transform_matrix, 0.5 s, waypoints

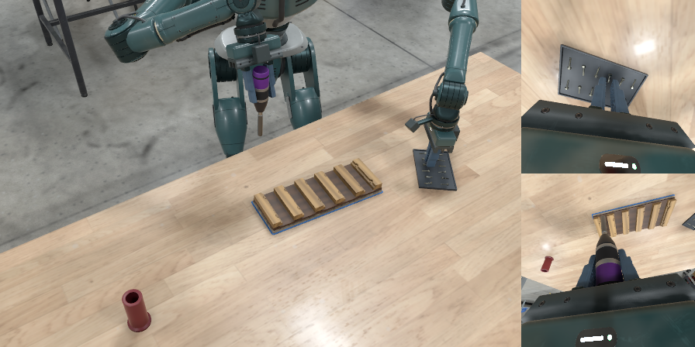R 487 -127 280, 38 10 -92, -26 97 0, 36. L 523 327 25, 1 -1 -100, -98 22 -1, 10. Base. Camera 1403 -338 949, -70 16 -70, 22 98 1
right matrix: -0.889 -0.261 0.375 0.487 -0.241 0.965 0.099 -0.127 -0.388 -0.003 -0.922 0.280; gripper: 0.036
left matrix: -0.217 -0.976 0.006 0.523 -0.976 0.217 -0.006 0.327 0.004 -0.007 -1.000 0.025; gripper: 0.010
base: 0.000 0.000 0.000

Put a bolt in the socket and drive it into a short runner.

right matrix: -0.889 -0.261 0.376 0.487 -0.241 0.965 0.099 -0.127 -0.389 -0.003 -0.921 0.280; gripper: 0.000
left matrix: -0.216 -0.976 0.007 0.523 -0.976 0.216 -0.006 0.327 0.004 -0.008 -1.000 0.015
